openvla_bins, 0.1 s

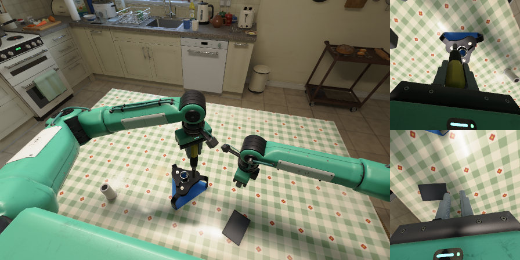R 178 205 670, -1 70 72, 50 -62 61, 19. L -4 83 613, 0 70 71, -90 31 -30, 29. Head 14 46. Camera 799, 0 -69 -72

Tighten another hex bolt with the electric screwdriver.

128 128 128 128 128 128 45 128 126 131 128 128 128 0 128 128
